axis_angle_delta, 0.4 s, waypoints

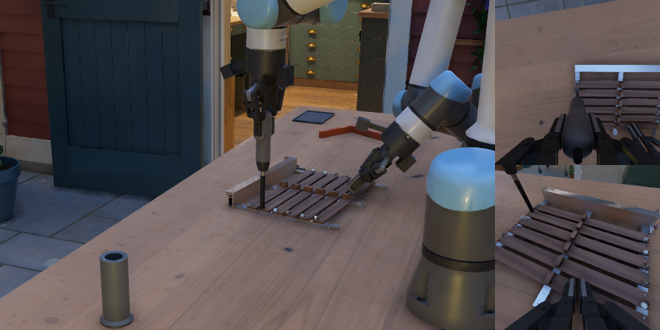R 308 1 38, 62 17 -76, 26 -97 -1, 6. L 466 166 186, 0 1 -100, -14 -99 -1, 34. Camera 13 1418 513, 35 -89 -29, -93 -37 1

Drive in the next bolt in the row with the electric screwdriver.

right position: 0.0 0.0 -0.6; rotation: -0.11 0.99 0.12 0.6; gripper: 0.8
left position: -0.3 0.1 1.4; rotation: -0.60 -0.68 -0.42 0.2; gripper: 2.4
